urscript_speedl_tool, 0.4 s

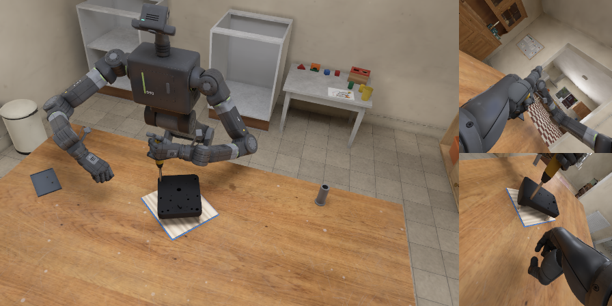R -444 1024 999, 0 100 0, 96 0 -27, 4, tips 18 34 107, 18 61 108, 6 43 74, -10 41 66, -21 39 59. L -260 841 1065, -82 -12 56, 54 20 82, 0, tips 67 -94 79, 21 -34 68, 6 -30 60, -11 -26 55, -29 -43 71. Base. Camera 1126, 5 65 76, 100 -7 0

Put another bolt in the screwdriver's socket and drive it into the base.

speedl(in_tool([0.000, 0.000, 0.000, 0.00, 0.00, 0.00]), a=5) # right
rq_move(246) # right
set_thumb([0.000, 0.000, 0.000]) # right
set_index([0.000, 0.000, 0.000]) # right
set_middle([0.000, 0.000, 0.000]) # right
set_ring([0.000, 0.000, 0.000]) # right
set_little([0.000, 0.000, 0.000]) # right
speedl(in_tool([-0.006, 0.003, 0.001, 0.00, 0.00, 0.00]), a=5) # left
rq_move(254) # left
set_thumb([0.000, 0.000, 0.000]) # left
set_index([0.000, 0.000, 0.000]) # left
set_middle([0.000, 0.000, 0.000]) # left
set_ring([0.000, 0.000, 0.000]) # left
set_little([0.000, 0.000, 0.000]) # left
set_base([0.000, 0.000, 0.000])
